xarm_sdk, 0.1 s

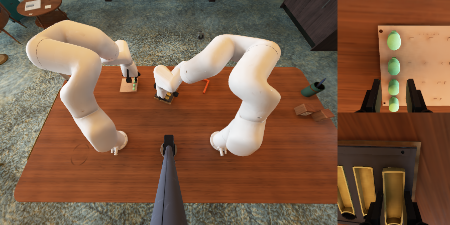R 377 40 56, 13 -1 -99, -91 40 -12, 22. L 509 274 64, -7 0 -100, -5 100 0, 31. Camera -100 0 786, 42 0 -91, 0 -100 0
right.set_servo_cartesian([376.7, 39.8, 56.4, -172.9, 2.5, -113.3])
right.set_gripper_position(214)
left.set_servo_cartesian([508.6, 273.5, 63.8, 179.9, -4.1, -177.1])
left.set_gripper_position(292)

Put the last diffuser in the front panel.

right.set_servo_cartesian([377.7, 38.8, 53.6, -177.0, 0.7, -113.4])
right.set_gripper_position(130)
left.set_servo_cartesian([507.6, 273.5, 53.8, 179.9, -4.2, -177.1])
